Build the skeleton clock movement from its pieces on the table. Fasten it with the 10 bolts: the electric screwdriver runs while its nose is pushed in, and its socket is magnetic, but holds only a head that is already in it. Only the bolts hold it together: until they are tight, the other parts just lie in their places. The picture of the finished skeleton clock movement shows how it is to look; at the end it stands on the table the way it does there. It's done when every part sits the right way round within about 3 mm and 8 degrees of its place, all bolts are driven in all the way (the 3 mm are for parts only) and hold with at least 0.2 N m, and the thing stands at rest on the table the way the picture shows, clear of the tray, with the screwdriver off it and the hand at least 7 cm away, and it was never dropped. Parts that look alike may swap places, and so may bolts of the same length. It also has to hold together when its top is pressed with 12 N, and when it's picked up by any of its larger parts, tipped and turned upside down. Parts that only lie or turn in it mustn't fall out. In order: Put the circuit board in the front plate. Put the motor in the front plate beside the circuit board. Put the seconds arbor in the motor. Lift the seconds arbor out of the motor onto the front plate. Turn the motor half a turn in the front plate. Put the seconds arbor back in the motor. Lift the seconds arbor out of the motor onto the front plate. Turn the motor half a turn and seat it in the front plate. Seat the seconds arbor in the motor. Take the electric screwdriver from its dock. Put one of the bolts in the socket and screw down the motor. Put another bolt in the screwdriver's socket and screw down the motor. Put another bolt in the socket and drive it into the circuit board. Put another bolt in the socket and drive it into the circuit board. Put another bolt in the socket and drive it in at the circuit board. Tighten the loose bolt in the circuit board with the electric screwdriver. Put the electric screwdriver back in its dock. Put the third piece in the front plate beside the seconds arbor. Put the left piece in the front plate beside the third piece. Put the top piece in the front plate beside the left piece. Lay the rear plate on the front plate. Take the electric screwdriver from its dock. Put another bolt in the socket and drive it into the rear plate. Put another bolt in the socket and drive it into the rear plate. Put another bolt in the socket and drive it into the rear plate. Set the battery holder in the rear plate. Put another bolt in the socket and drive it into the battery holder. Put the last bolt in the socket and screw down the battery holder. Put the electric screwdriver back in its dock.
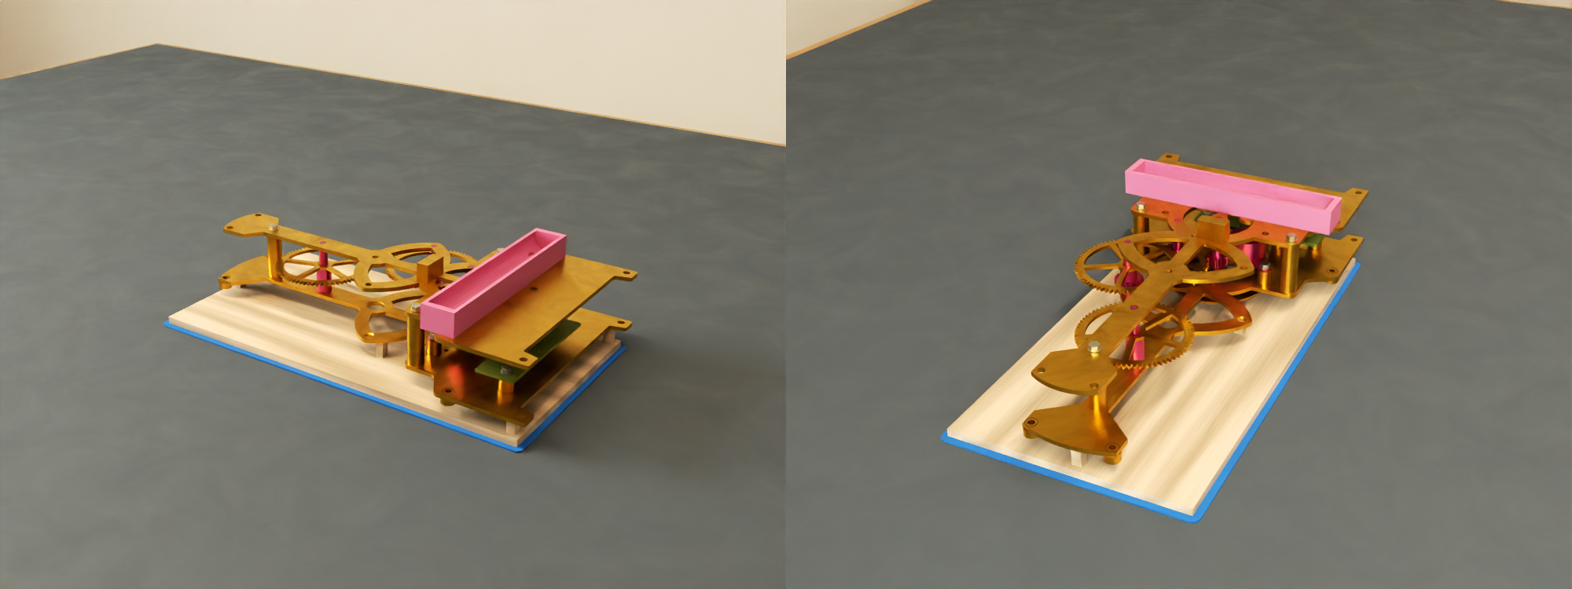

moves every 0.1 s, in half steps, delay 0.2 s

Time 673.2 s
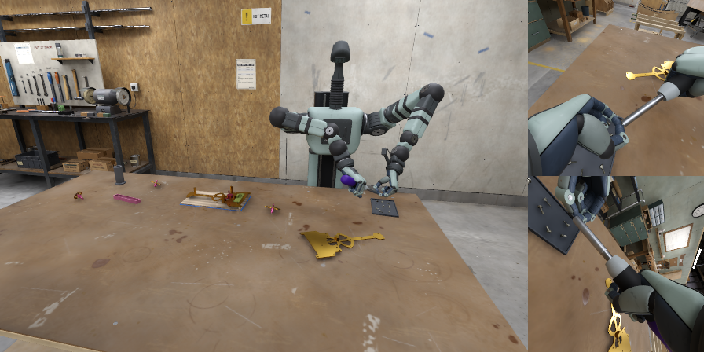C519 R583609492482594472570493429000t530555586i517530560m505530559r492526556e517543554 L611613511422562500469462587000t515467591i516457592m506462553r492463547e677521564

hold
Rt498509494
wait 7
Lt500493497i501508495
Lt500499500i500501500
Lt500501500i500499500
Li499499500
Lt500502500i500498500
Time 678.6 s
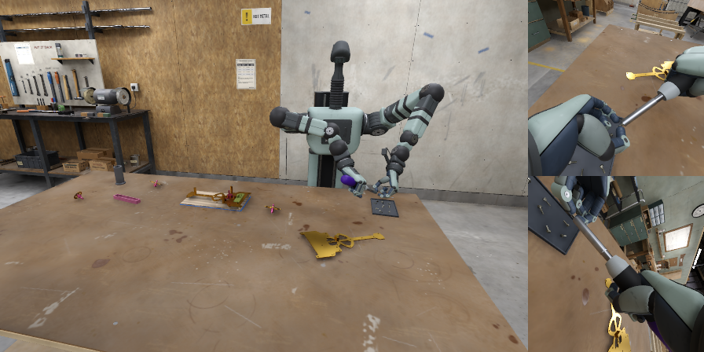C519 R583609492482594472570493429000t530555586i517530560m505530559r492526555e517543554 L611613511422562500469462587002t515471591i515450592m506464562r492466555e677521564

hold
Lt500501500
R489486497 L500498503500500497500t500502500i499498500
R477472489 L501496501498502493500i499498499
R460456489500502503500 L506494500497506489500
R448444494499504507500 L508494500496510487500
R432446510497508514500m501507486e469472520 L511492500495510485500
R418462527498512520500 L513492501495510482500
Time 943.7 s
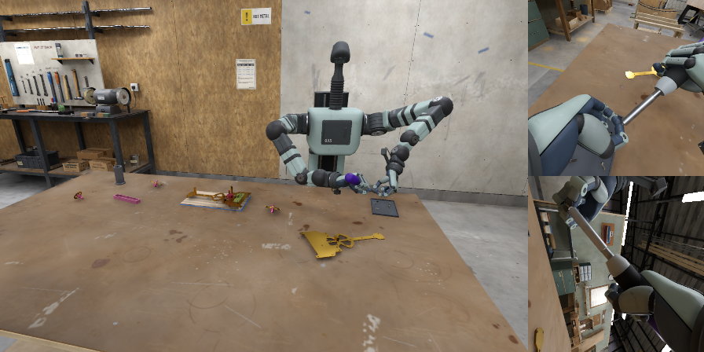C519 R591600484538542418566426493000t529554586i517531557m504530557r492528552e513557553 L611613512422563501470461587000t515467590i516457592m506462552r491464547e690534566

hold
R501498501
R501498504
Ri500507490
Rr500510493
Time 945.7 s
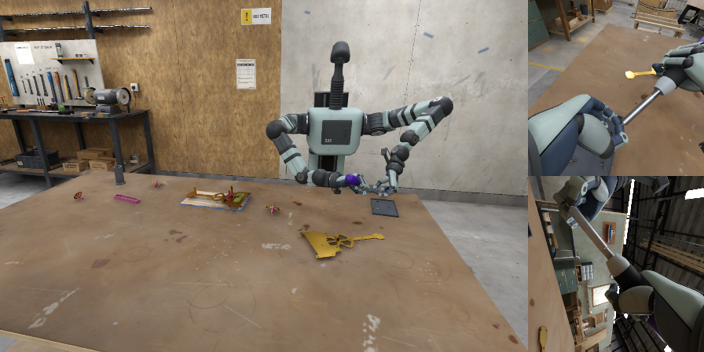C519 R591601483535548419569428487000t529554586i517531557m505530557r492528552e513553554 L611613512422563501470461587000t515467590i516457592m506462552r491464547e690534566

R493506510527518521500r498510493
R493506510527518521500m499508492
R493506510526516519500
R492504511524516518500
R493500510516512512500
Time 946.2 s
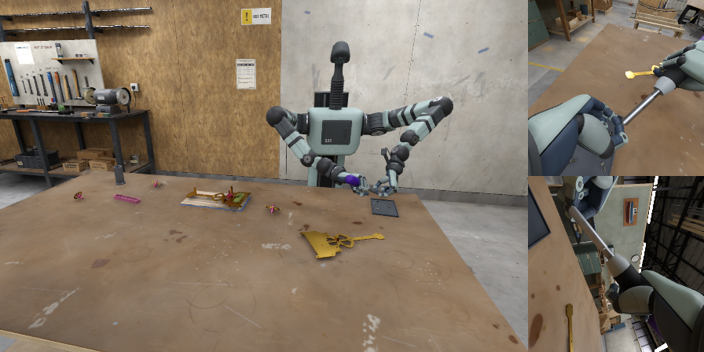C519 R588605485511572431575449459000t529554586i517531557m504530557r492528552e515539556 L611613512422563501470461587000t515467590i516457592m506462552r491464547e690534566

R496498507
Ri502507490m501508492r500510492
hold
hold
hold
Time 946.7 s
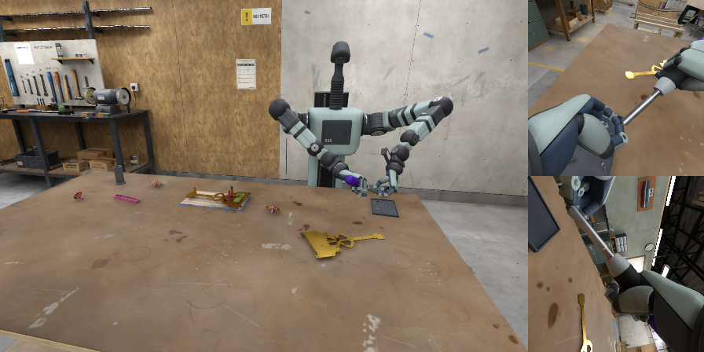C519 R587605486504577436575456451000t529554586i517531557m505530557r492528552e516535557 L611613512422563501470461587000t515467590i516457592m506462552r491464547e690534566

Ri501507490
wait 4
R501498504501500501500i500507490
R500498506509504508500
R495500509517510514500
R492502511522514515500
R493502513523516517500
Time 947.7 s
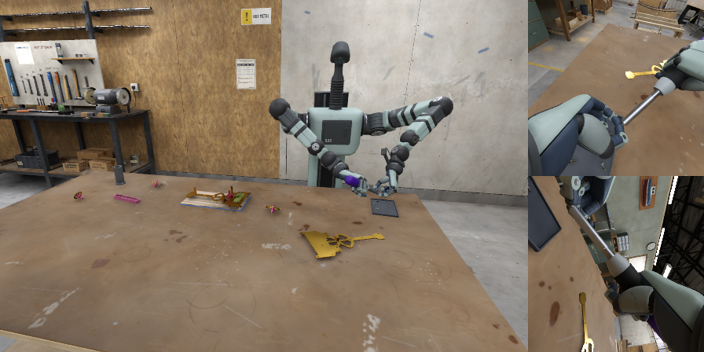C519 R586606486498581441575463446000t529554586i517531557m505530557r492528552e518533558 L611613512422563501470461587000t515467590i516457592m506462552r491464547e690534566

R492500511523516519500
R492498509522514518500
R492496511522514518500i501507490r498510493
R493496513522514518500
R496498513514510511500
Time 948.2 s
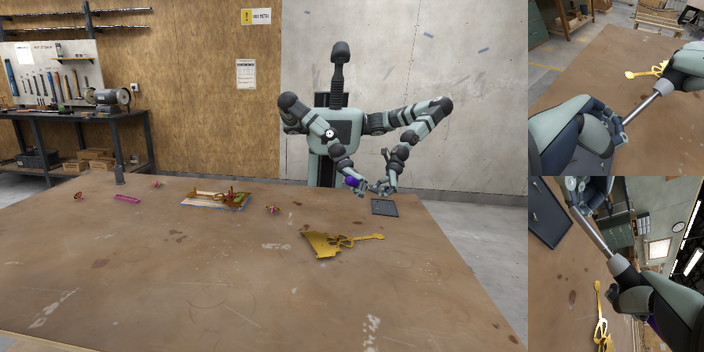C519 R583607489478590461570487430000t529554586i517531557m505530557r492528552e528527558 L611612512422562501470461587000t515467590i516457592m506462552r491464547e690534566

hold
hold
Rm499508493
Rr499510493
R500496503
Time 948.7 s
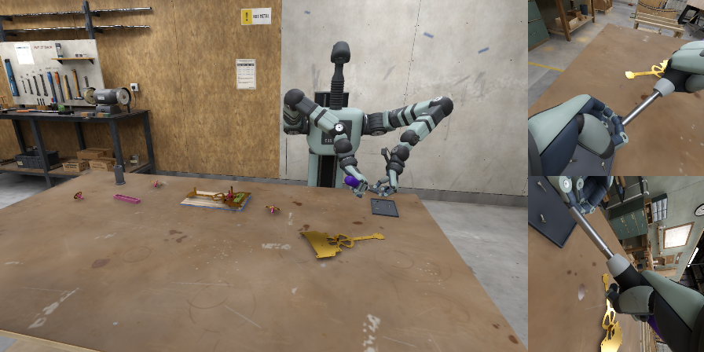C519 R583607491472591469567495426000t529554586i517531557m504531557r492528552e532525559 L611613512422563501470461587000t515467590i516457592m506462552r491464547e690534566

hold
Rr500510492
hold
Rm501507492
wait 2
R497496503
R494496500
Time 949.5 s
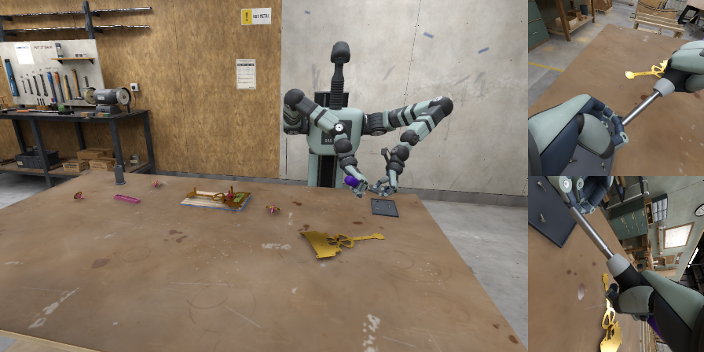C519 R583607490472591469567495426000t529554586i517531557m505530557r493528552e532525559 L611613512422562501470461587000t515467590i516457592m506462552r491464547e690534566

R494496500
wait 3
Rr498510493
Lt501489494
hold
Rm499508492
hold
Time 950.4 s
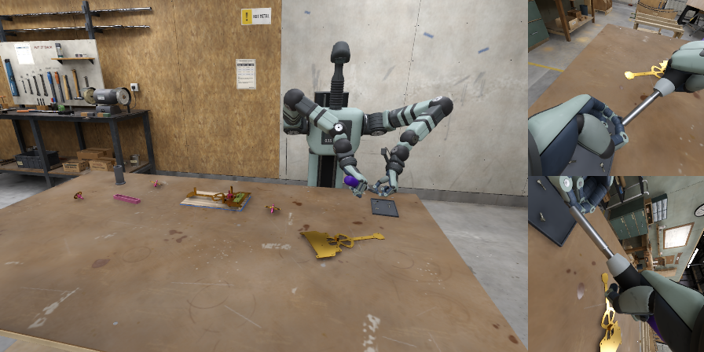C519 R582607490472591468567495426000t529554586i517531557m504530557r492528552e532525559 L611612512422562501470461587000t516467590i516457592m506462552r491464547e690534566

R499496501
R500496500
hold
Li503512491
L500500503t500495498i501506496
Rm501508493r500510492 Lt500501500i500501500
Li500499500
R499496501 Lt500501500
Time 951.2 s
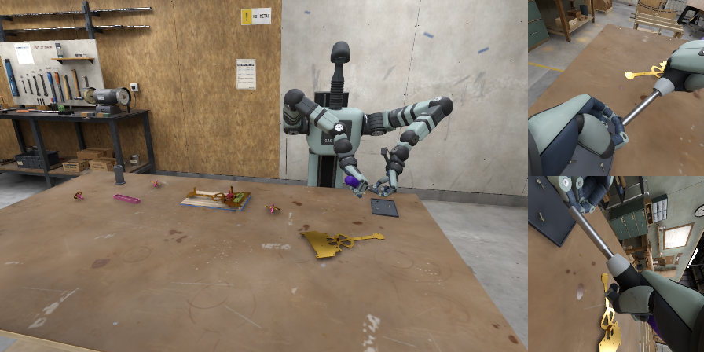C519 R582607490472590468568495426000t529554586i517531557m505531557r492528552e532525559 L611613512422563501470461587000t516468591i516457592m506462552r491464547e690534566

Lt500501500i500498500
Lt500502500i500498500
Lt500504500i499496500
Li499495500m500501503r500501502
Lt499502500m500501505r500502505
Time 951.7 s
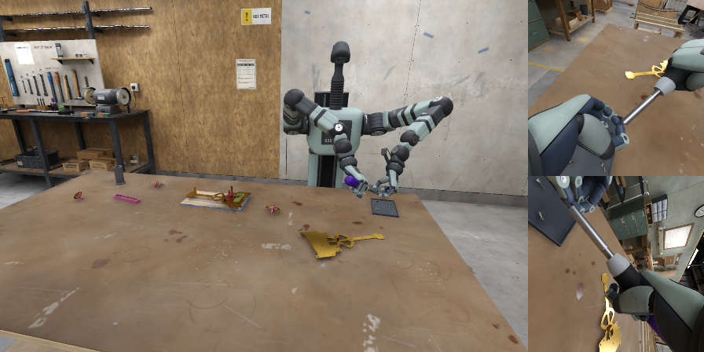C519 R582607490472590468568495427000t529554586i517531557m505531557r493528552e532526559 L611613512422562501470461587000t516470591i516454592m506462552r491464547e690534566

Rr499510493 Lt499500500r500502505
Rm499507492 Li500499500m500500505r500501505
Lm500500505
Lm500501503r500500502
Lm499500502
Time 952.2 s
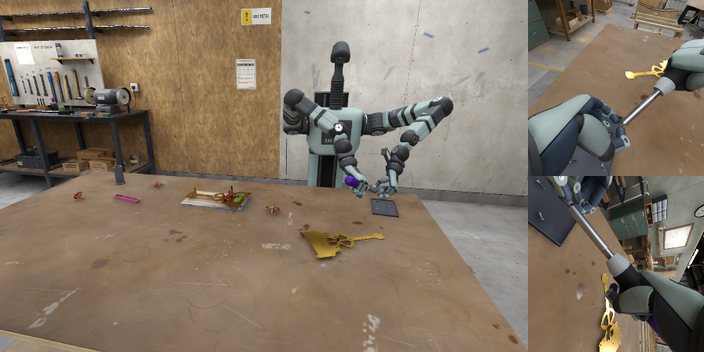C519 R582607490472591468568495427000t529554586i517531557m504530557r492528552e532526559 L611613512422562501470461587003t515471591i515450592m506463560r491466554e690534566

Lr500500501
Rr498510492 Lm500500501
Ri502507490
hold
Rm501508492
Ri501507490
hold
Rr499510492
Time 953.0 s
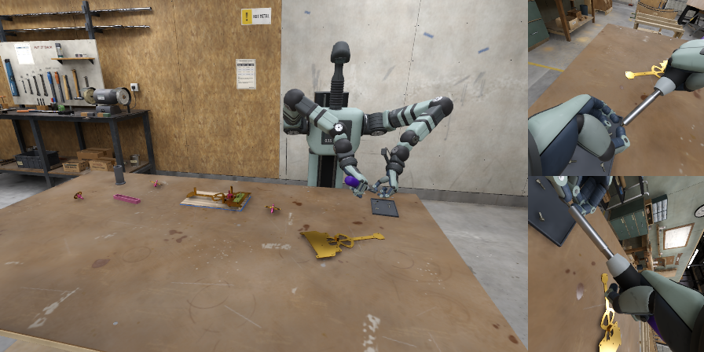C519 R582607490472591468568495427000t529554586i517531557m505530557r492528552e532526559 L611613512422562501470461587002t515471591i515450592m505463562r491466555e690534566

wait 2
Rr500510493
R499494501
R487484493
R473472485e477500503
R455456490500504503500i500507490m499508493
R441446498499508507500
R427454513497512514500
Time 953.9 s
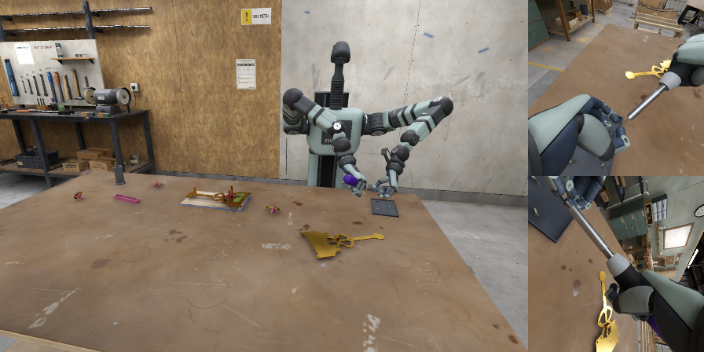C519 R579604487472590468568495426000t529554586i517531557m505530557r493528552e528524560 L611613512422562501470461587002t515471591i515450592m505463562r491466555e690534566

R414468526496516521500r499510492
R407474533496520527500
R407478533496520527500i501507490
R409476532496520527500e491478521
R407476530496520527500
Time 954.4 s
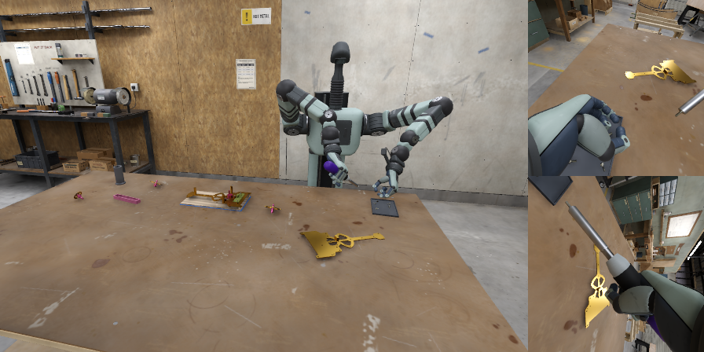C519 R557594493452583471557504418000t529554586i516531557m504531557r492528552e523514568 L611613512422562501470461587002t515471591i515450592m505463562r491466555e690534566

R406478534498522526500m501508492
R406478537498522526500
R406476537495520526500r498510492
R406474537495520526500
R404474533496520527500
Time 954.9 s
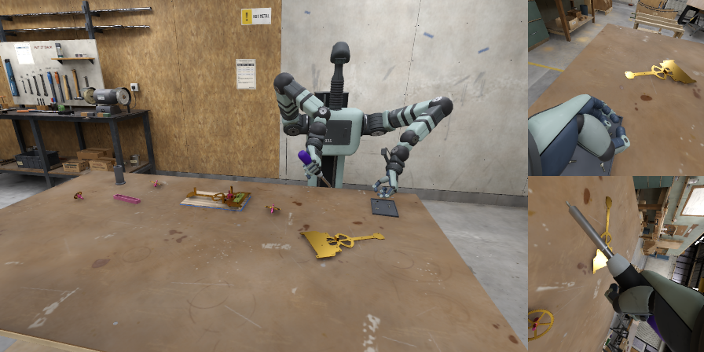C519 R531588502429567480538513408000t529554586i517531557m505530557r492528552e521508574 L611613512422562501470461587002t515471591i515450592m505463562r491466555e690534566

R406474532496520527500e494496506
R407478530496520527500
R407486530496520524500e516496501
R406486529496520524500r499510493
R407480530496520527500e528496497
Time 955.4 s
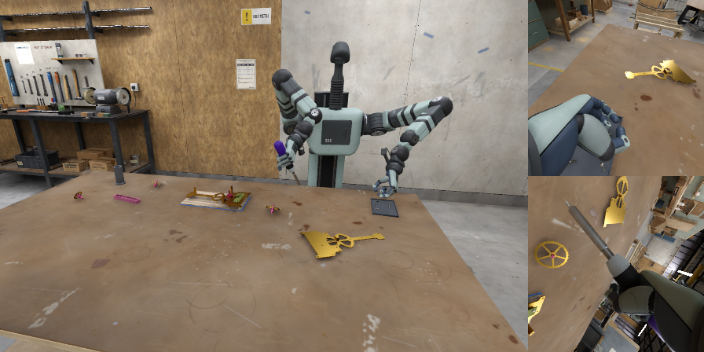C519 R502581511411545494515517402000t529554586i517531557m505530557r492528552e521506577 L611613512422563501470461587002t515471591i515450592m505463562r491466555e690534566

R406480532496520527500m499508492e527500492
R403480534495520526500e527504490
R404482533496520524500r500510492
R407482530496520524500e514520474
R409494529495520523500e516532463
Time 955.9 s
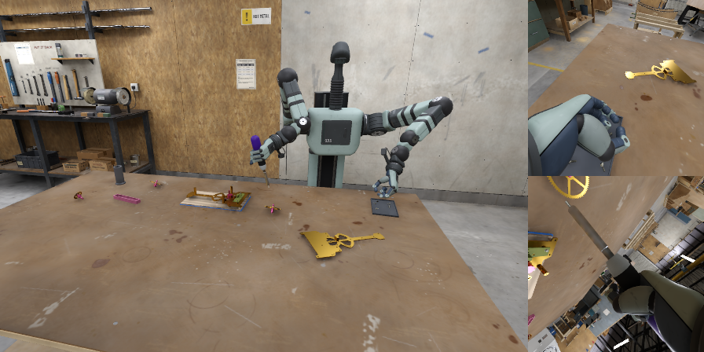C519 R476576520403521511492514401000t529554586i517531557m504530557r492528552e526506576 L611613512422562501470461587002t515471591i515450592m505463562r491466555e690534566

R417508526495516523500
R444530515497510514500
R475546503m501508493e516552454
R494546503500502500500
R506534503500500500500i502507491
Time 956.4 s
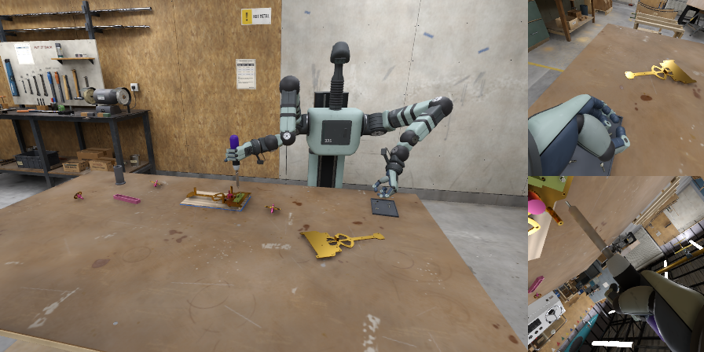C519 R458579526403507522478509403000t529554586i517531557m504530557r493528552e529517565 L611613512422563501470461587002t515471591i515450592m505463562r491466555e690534566

R504518504
hold
R500500503r498510493
hold
R501498501i500507490
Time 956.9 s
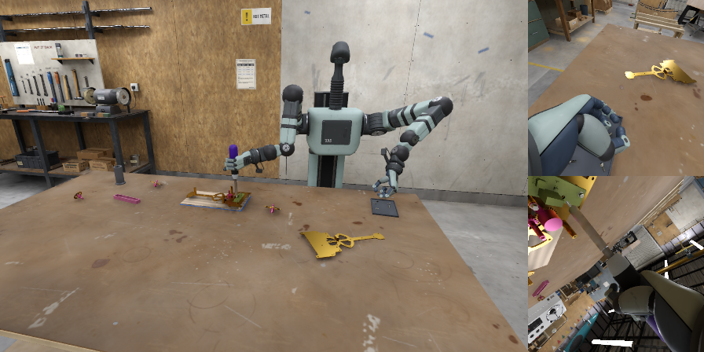C519 R458585526403506523478509403000t529554586i517531557m505531557r493528552e530521561 L611613512422563501470461587002t515471591i515450592m505463562r491466555e690534566

R500498503499500499500m499507492
hold
hold
hold
hold
hold
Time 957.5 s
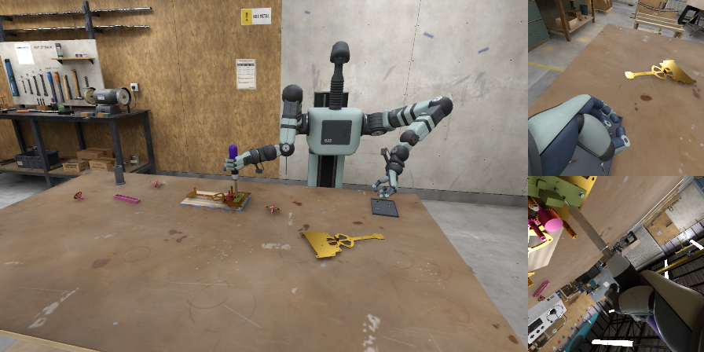C519 R458586526403506523478509403000t529554586i517531557m504530557r492528552e530521561 L611613512422563501470461587002t515471591i515450592m505463562r491466555e690534566

Rr500510492
hold
hold
Ri501507491m501508493
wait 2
R501498501
R501500501
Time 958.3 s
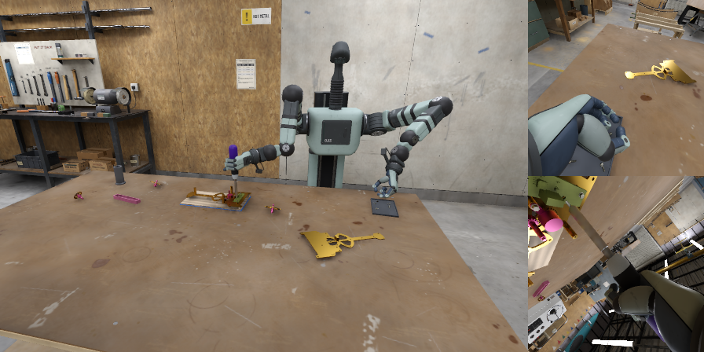C519 R458586526403506523478509403000t529554586i517531557m505530557r493528552e530521561 L611613512422563501470461587002t515471591i515450592m505463562r491466555e690534566

R501502501
hold
R500500503r498510493
R500500503
R500500503m499508492
hold
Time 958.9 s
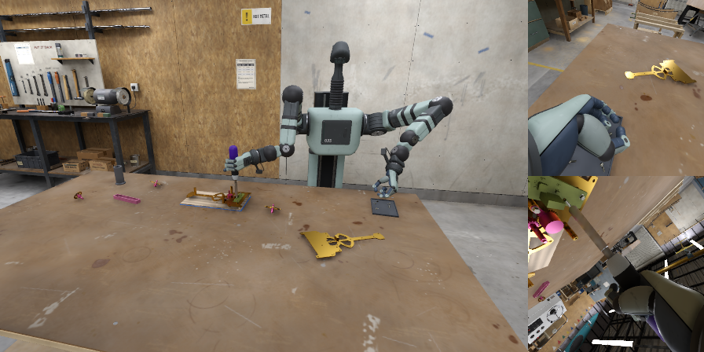C519 R458587525403506523478509403000t529554586i517531557m505531557r492528552e530522561 L611613512422563501470461587002t515471591i515450592m505463562r491466555e690534566

R500500503r499510492
hold
R500500503
hold
R501500501
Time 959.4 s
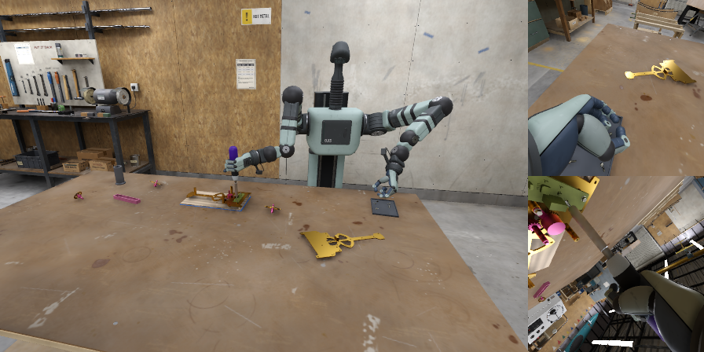C519 R458587526403506523478509403000t529554586i517531557m504530557r492528552e530523560 L611613512422563501470461587002t515471591i515450592m505463562r491466555e690534566

R500500500
R500502503m501508492
R500502503r500510492
hold
hold
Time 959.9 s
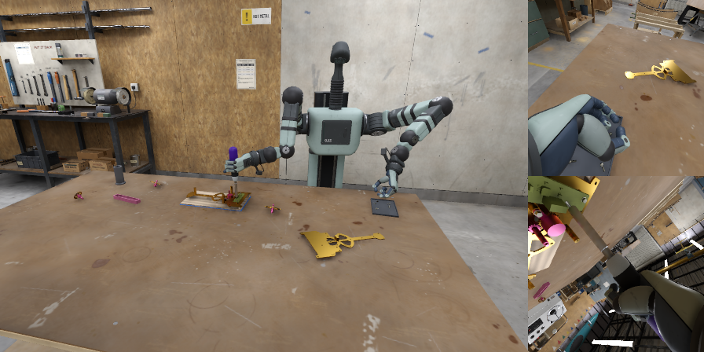C519 R458588525403506523478509403000t529554586i517531557m505530557r492528552e530523560 L611613512422563501470461587002t515471591i515450592m505463562r491466555e690534566

R500498503
hold
R500500503
hold
hold
Rm499508493
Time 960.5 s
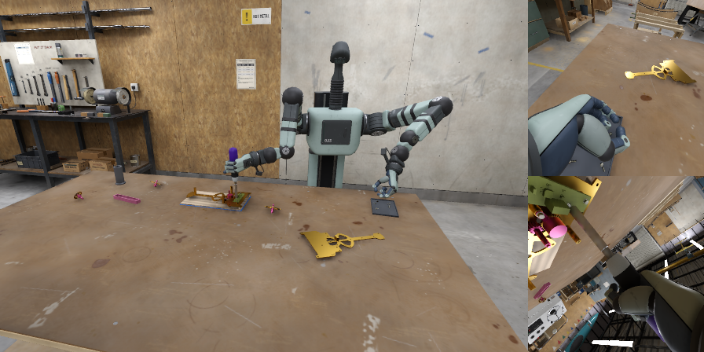C519 R458588525403506523478509403000t529554586i517531557m505530557r493528552e530524560 L611613512422563501470461587002t515471591i515450592m505463562r491466555e690534566

R500500503r498510493
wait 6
Rm501507492
R501498501r500510492
hold
hold
hold
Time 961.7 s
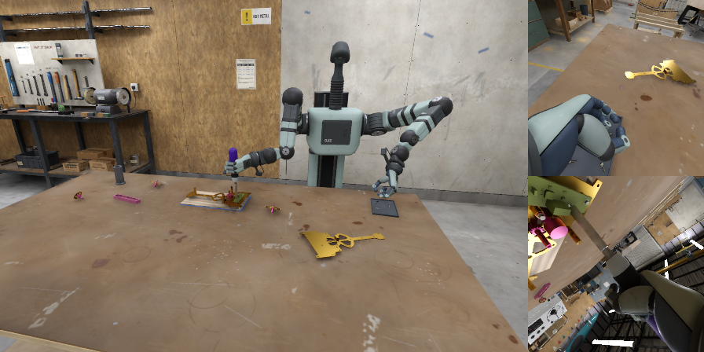C519 R458589525403506523478509403000t529554586i517531557m505530557r492528552e530524560 L611613512422563501470461587002t515471591i515450592m505463562r491466555e690534566

R501500501
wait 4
Rr499510493
Rm499508493
hold
hold
hold
Rr498510492
hold
Rm501508492
hold
hold
hold
Rr500510493
hold
hold
Ri502507490
hold
hold
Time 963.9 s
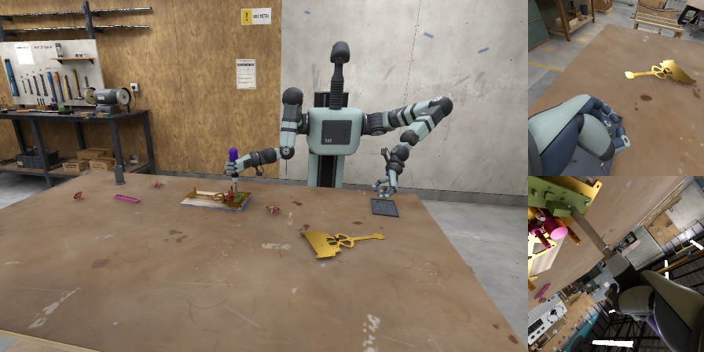C519 R458589525403506523478509403000t529554586i516531557m504530557r492528552e530524560 L611613512422563501470461587002t515471591i515450592m505463562r491466555e690534566

Ri501507490
hold
hold
hold
Rm499508492
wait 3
Ri500507490
hold
hold
R500502503m501508493r499510492
R500504503
R500506503i501507490
R501506501
R501506501
R500506503
R499506501
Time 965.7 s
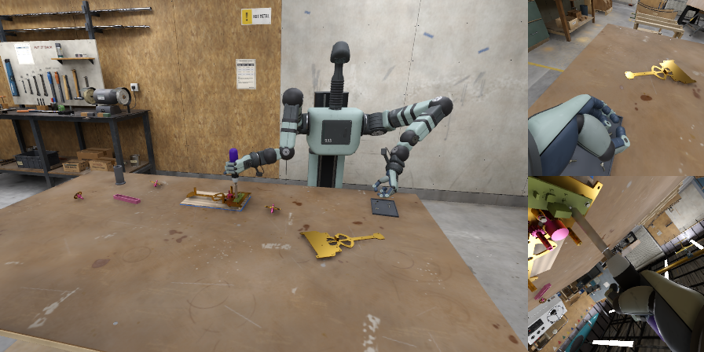C519 R458589525403506523478509403000t529554586i517531557m505530557r492528552e530525559 L611613512422562501470462587002t515471591i515450592m505463562r491466555e690534566

R499508501
hold
hold
R501506501
R501508501r498510493
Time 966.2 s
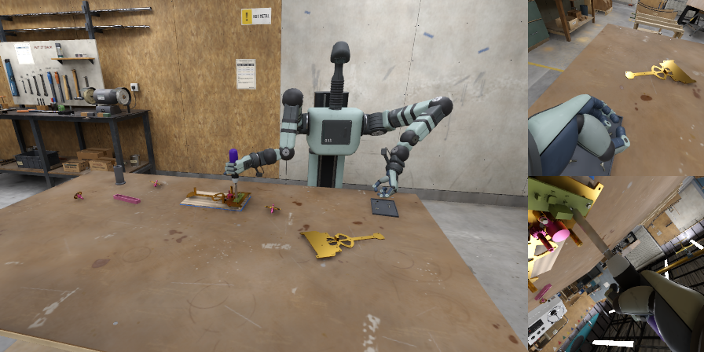C519 R458590525403507522478509403000t529554586i517531557m505530557r492528552e530525559 L611613512422562501470461587002t515471591i515450592m505463562r491466555e690534566

hold
Rr499510493
R500508503
Ri502507490
hold
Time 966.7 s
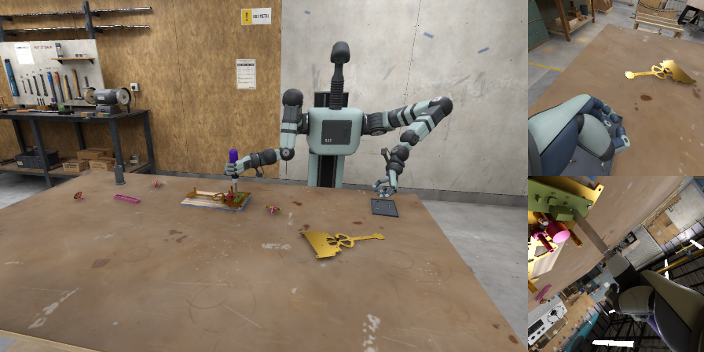C519 R458590525403507522478509403000t529554586i517531557m505530557r492528552e530525559 L611613512422562501470461587002t515471591i515450592m505463562r491466555e690534566

R500508500m500507492
hold
hold
R500508503
hold
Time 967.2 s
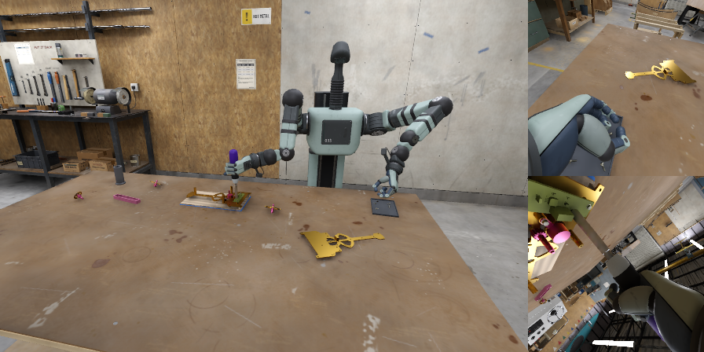C519 R458590525403507522478509403000t529553586i517531557m505530557r492528552e530526559 L611613512422562501470462587002t515471591i515450592m505463562r491466555e690534566

Ri501507491
R501510501
hold
hold
R499508501
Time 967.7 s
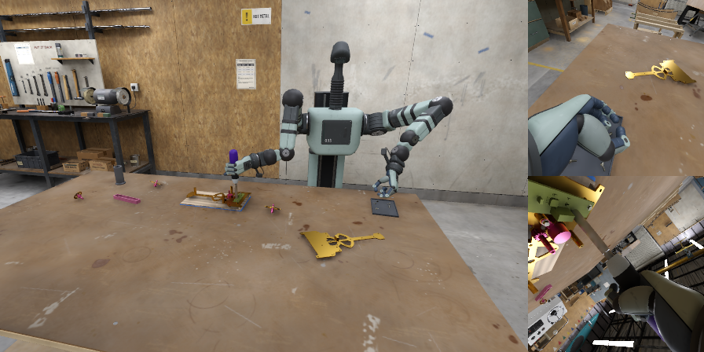C519 R458591525403507522478509403000t529554586i517531557m505530557r492528552e530526559 L611613512422562501470462587002t515471591i515450592m505463562r491466555e690534566

hold
Rm500508493
R501508501r500510493
Ri500507491
hold
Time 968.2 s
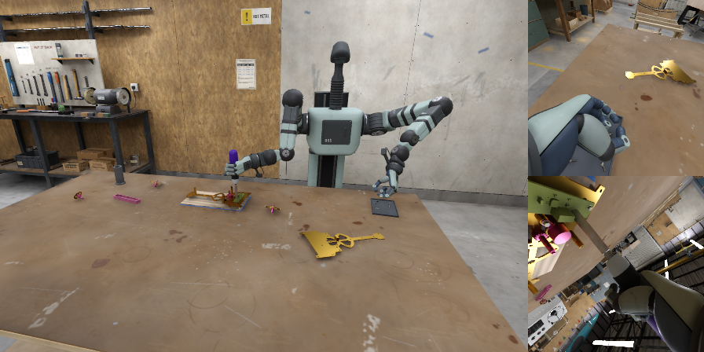C519 R458591525403507522478509403000t529554586i517531557m504530557r492528552e530526559 L611613512422562501470461587002t515471591i515450592m505463562r491466555e690534566

hold
R500508500r499510492
Ri501507490
R500508503
hold
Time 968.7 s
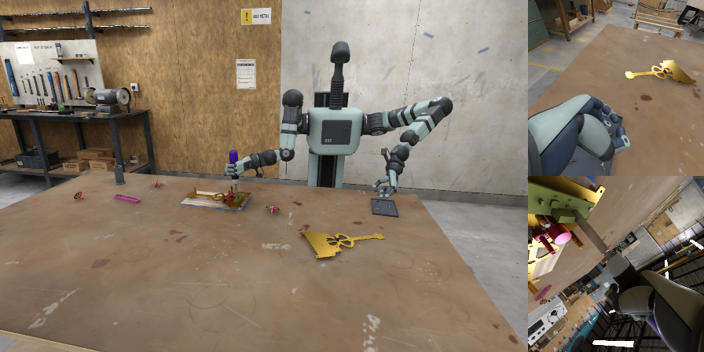C519 R458591525403507522478509403000t529554586i516531557m504531557r492528552e530526558 L611613512422562501470461587002t515471591i515450592m505463562r491466555e690534566

Rm500507492
R499510501
hold
hold
R501508501
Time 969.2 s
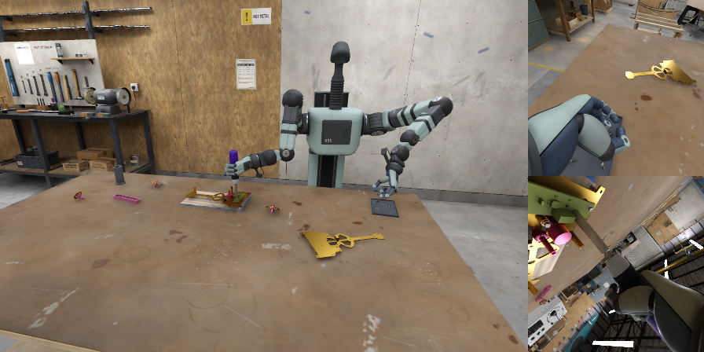C519 R458591525403507522478509403000t529554586i516531557m504530557r492528552e530526558 L611612512422562501470462587002t515471591i515450592m505463562r491466555e690534566

Ri502507490
hold
hold
hold
Re604538481
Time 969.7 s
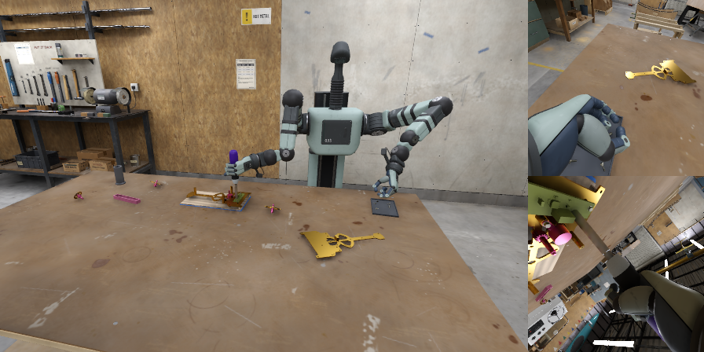C519 R458591525403507522478509403000t529554586i517531557m504530557r492528552e530526558 L611613512422562501470461587002t515471591i515450592m505463562r491466555e690534566

Re604538481
Rm501508492e604538481
Re604538481
Re604538481
Re604538481
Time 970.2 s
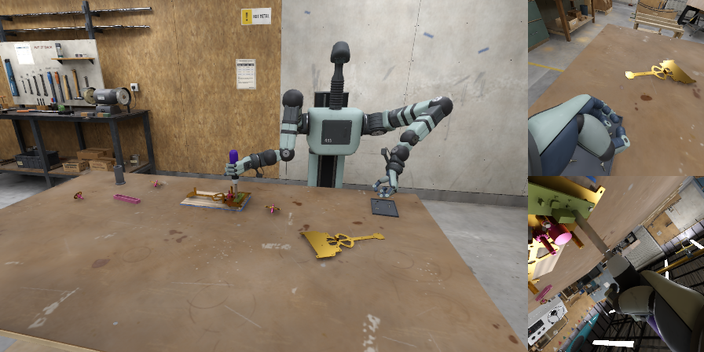C519 R458591525403507522478509403000t529554586i517531557m505530557r492528552e530526558 L611613512422562501470462587002t515471591i515450592m505463562r491466555e690534566

Ri501507491
hold
hold
hold
hold
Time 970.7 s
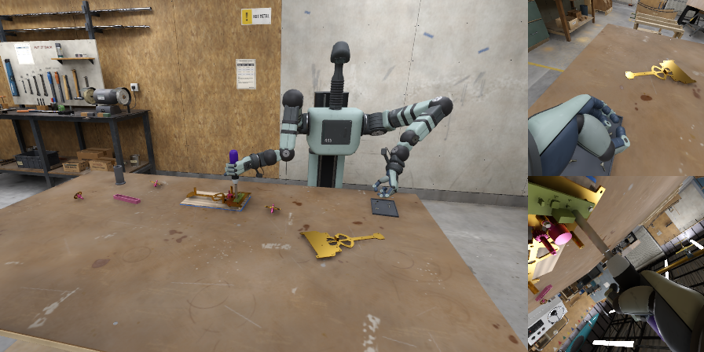C519 R458591525403507522478509403000t529554586i517531557m505530557r492528552e530526558 L611613512422562501470462587002t515471591i515450592m505463562r491466555e690534566

Rr499510493
hold
Ri500507490
hold
hold
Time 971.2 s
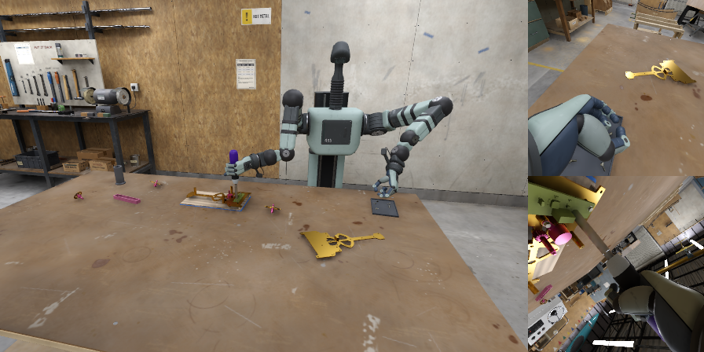C519 R458591525403507522478509403000t529554586i517531557m505530557r492528552e530526558 L611613512422562501470461587002t515471591i515450592m505463562r491466555e690534566

Rm500508493
hold
hold
R499504501i501507490
R499492501
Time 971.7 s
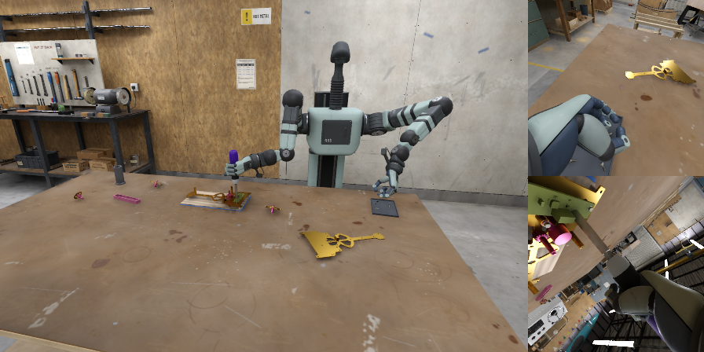C519 R458591525403507522478509403000t529554586i516531557m505530557r492528552e530526558 L611613512422562501470461587002t515471591i515450592m505463562r491466555e690534566

R499482510500496500500
R505476530501488501500
R511470549500482503500i501507490
R512476556501480501500e521480509
R509490551506482500500m499507492r499511493e528494502
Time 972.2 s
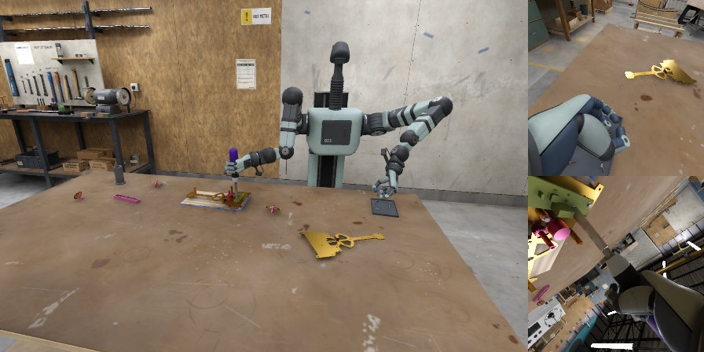C519 R459588528402507517484508402000t529554586i517532558m505531557r493527552e531521561 L611613511422563501470461587002t515471591i515450592m505463562r491466555e690534566

R506498528503488500500
R502508510503494500500
R499506501
hold
hold
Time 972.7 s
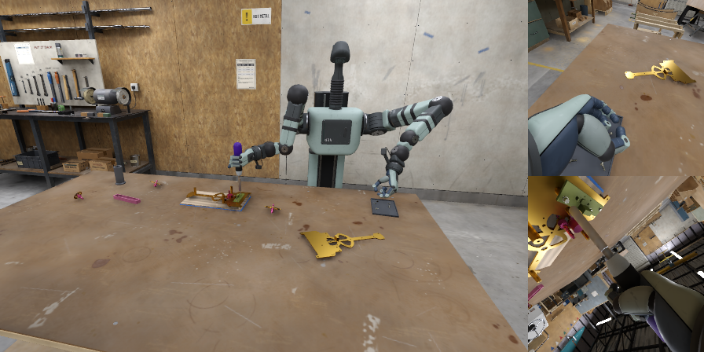C519 R461587535400505505495510401000t529554586i517531558m504530557r493528552e535522560 L611613512422563501470461587002t515471591i515450592m505463562r491466555e690534566

hold
R501498504499500499500
hold
hold
hold
